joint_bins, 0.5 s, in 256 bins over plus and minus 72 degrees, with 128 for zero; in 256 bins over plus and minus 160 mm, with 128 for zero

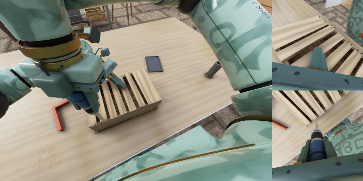R joints 121 10 -81 111 -96 106 100, 335 39 239, -17 10 -98, -49 -87 0, 32. L joints 94 8 -93 66 -70 94 -120, 460 -79 96, -63 -53 -57, -64 77 0, 0. Torso joints 201. Base. Head -24 57. Camera 193 -28 460, 50 -22 -84, -41 -91 0

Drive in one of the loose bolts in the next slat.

128 128 128 128 128 128 128 51 128 128 128 128 128 128 128 0 128 128 128 128 128 128
